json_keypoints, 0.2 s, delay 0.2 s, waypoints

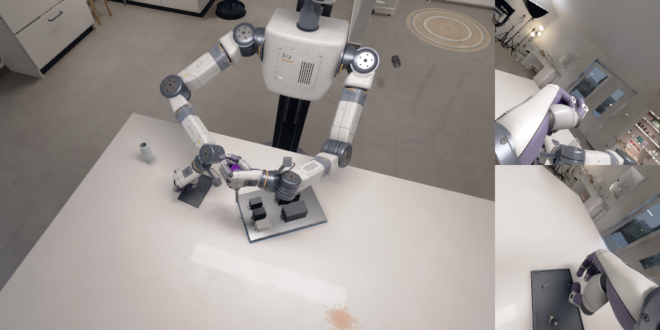R 593 -308 795, -1 -19 -98, 69 -71 13, 4, tips 17 33 106, 18 61 108, 6 44 74, -10 40 66, -22 39 60. L 589 -135 1092, -48 -87 5, -86 47 -21, 0, tips 38 -65 101, 20 -36 71, 5 -34 72, -9 -29 69, -22 -29 69. Base. Camera 1045 81 1784, -54 -16 -83, -30 95 2
{"right": {"points": [593.8, -285.2, 912.7, 584.4, -299.9, 793.3, 601.1, -317.0, 796.6], "thumb": [17.3, 33.1, 106.2], "index": [18.2, 60.9, 107.9], "middle": [6.5, 43.5, 74.4], "ring": [-9.8, 40.4, 65.7], "little": [-21.7, 39.2, 59.6]}, "left": {"points": [647.3, -30.3, 1085.6, 580.6, -130.4, 1089.8, 597.8, -139.7, 1093.9], "thumb": [37.6, -65.4, 101.3], "index": [19.6, -35.5, 71.4], "middle": [5.5, -34.2, 71.5], "ring": [-9.0, -29.0, 69.3], "little": [-21.7, -28.9, 69.1]}, "base": [0.0, 0.0, 0.000]}

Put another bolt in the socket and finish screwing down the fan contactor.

{"right": {"points": [594.9, -295.5, 904.2, 585.4, -304.2, 784.3, 600.9, -322.1, 786.7], "thumb": [17.4, 33.5, 106.9], "index": [18.2, 60.8, 107.9], "middle": [6.5, 43.6, 74.6], "ring": [-9.8, 40.4, 65.3], "little": [-21.6, 39.3, 59.7]}, "left": {"points": [647.6, -30.3, 1086.6, 580.8, -130.4, 1090.8, 598.1, -139.7, 1094.8], "thumb": [33.7, -70.7, 98.7], "index": [20.8, -43.5, 54.5], "middle": [5.2, -41.3, 52.7], "ring": [-10.6, -41.2, 46.2], "little": [-22.5, -40.2, 44.3]}, "base": [0.1, -0.6, 0.000]}
